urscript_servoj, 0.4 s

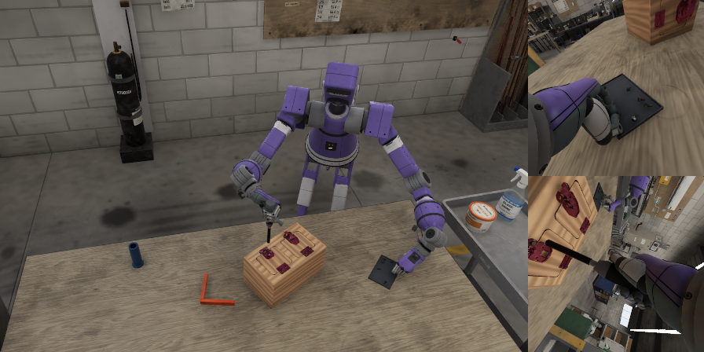R joints 84 20 -11 69 75 -71 -124, 729 -145 327, 91 24 -34, -28 96 -7, 0, tips 65 96 78, 21 30 73, 6 27 62, -11 24 58. L joints 52 45 -14 62 84 -68 -45, 520 369 0, -14 -24 -96, -86 51 -1, 0, tips 18 -40 105, 19 -54 107, 6 -45 63, -10 -43 56. Torso joints 417. Base. Camera 1686 42 1386, -75 -17 -64, -25 97 3
servoj([1.4593, 0.3470, -0.1957, 1.2110, 1.3147, -1.2339, -2.1670]) # right
rq_move(255) # right
set_thumb([0.065, 0.096, 0.078]) # right
set_index([0.021, 0.030, 0.073]) # right
set_middle([0.006, 0.027, 0.062]) # right
set_ring([-0.011, 0.024, 0.058]) # right
servoj([0.9000, 0.7878, -0.2373, 1.0839, 1.4744, -1.1904, -0.7889]) # left
rq_move(255) # left
set_thumb([0.018, -0.040, 0.105]) # left
set_index([0.019, -0.054, 0.107]) # left
set_middle([0.006, -0.045, 0.063]) # left
set_ring([-0.010, -0.043, 0.056]) # left
set_torso([0.417])
set_base([0.000, 0.000, 0.0000])

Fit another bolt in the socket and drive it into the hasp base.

servoj([1.3666, 0.3601, -0.2862, 1.5989, 1.0325, -1.2523, -1.6115]) # right
set_thumb([0.065, 0.095, 0.080]) # right
set_index([0.021, 0.029, 0.068]) # right
set_middle([0.006, 0.029, 0.059]) # right
set_ring([-0.011, 0.026, 0.054]) # right
servoj([0.7675, 0.8198, -0.2161, 1.3405, 1.3996, -1.0904, -0.5158]) # left
set_thumb([0.019, -0.043, 0.104]) # left
set_index([0.020, -0.051, 0.105]) # left
set_middle([0.006, -0.045, 0.064]) # left
set_ring([-0.011, -0.042, 0.057]) # left
set_base([0.000, 0.000, 0.0001])
